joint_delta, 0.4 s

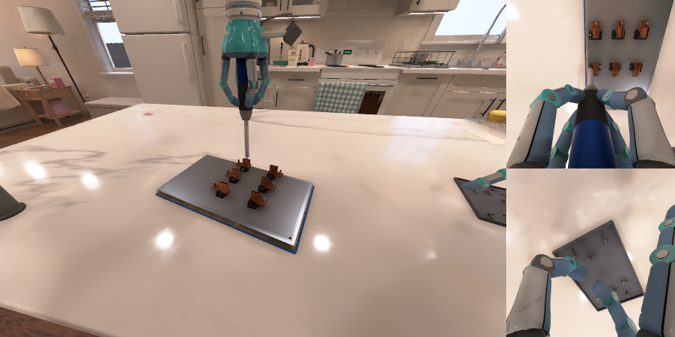R joints 30 73 -34 98 76 -86 35, 423 -465 50, 0 0 -100, 99 -17 0, 12, tips 0 -13 111, 94 0 110, 0 13 111, -95 0 110. L joints 91 24 -72 64 -89 91 -98, 539 54 183, -1 -1 -100, -91 -41 1, 23, tips 0 19 122, 18 0 122, 0 -18 122, -19 0 122. Torso joints 411. Base. Camera 166 7 262, 83 7 -56, 8 -100 0

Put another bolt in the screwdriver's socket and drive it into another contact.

R493478487483479517504499t500500500i502500498m500500501r498500498 L494499497502496494501485t500473482i461499467m498538469r540499461 B500500500
